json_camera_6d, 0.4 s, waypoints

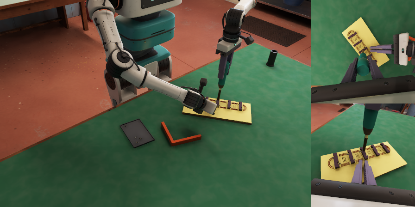R 262 17 1293, 49 13 86, 76 42 -50, 7. L 299 -131 1230, -2 77 63, -65 47 -59, 35. Base. Camera 854, 1 -78 -63
{"right": {"position": [0.262, 0.017, 1.293], "rotation": [0.428, -0.897, -0.107, 0.759, 0.421, -0.496], "gripper": 0.007}, "left": {"position": [0.299, -0.131, 1.230], "rotation": [0.757, 0.424, -0.497, -0.653, 0.471, -0.593], "gripper": 0.035}, "base": [0.000, 0.000, 0.000]}

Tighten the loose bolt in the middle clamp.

{"right": {"position": [0.262, 0.018, 1.294], "rotation": [0.431, -0.896, -0.104, 0.760, 0.422, -0.495], "gripper": 0.009}, "left": {"position": [0.305, -0.119, 1.216], "rotation": [0.757, 0.422, -0.499, -0.653, 0.470, -0.594], "gripper": 0.024}, "base": [0.000, 0.000, 0.000]}
